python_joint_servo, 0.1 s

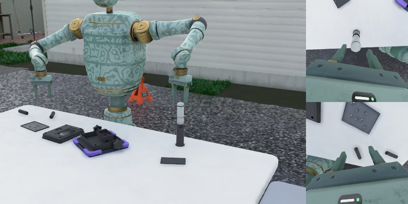R joints 44 61 -63 120 94 -104 58, 353 -281 163, 0 0 -100, 50 -87 0, 68. L joints 55 107 -76 107 116 -76 6, 261 577 246, 0 0 -100, -26 -97 0, 62. Torso joints 410. Base. Camera 1780 1327 742, -82 -49 -29, -51 86 -1
right.servo_j([0.771, 1.061, -1.097, 2.102, 1.648, -1.813, 1.008])
right.gripper.move(0.068)
left.servo_j([0.959, 1.866, -1.322, 1.859, 2.017, -1.330, 0.113])
left.gripper.move(0.062)
torso.move(0.410)
base.move(0.000, 0.000, 0.000)

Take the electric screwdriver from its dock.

left.servo_j([0.935, 1.817, -1.380, 1.812, 1.960, -1.236, 0.077])
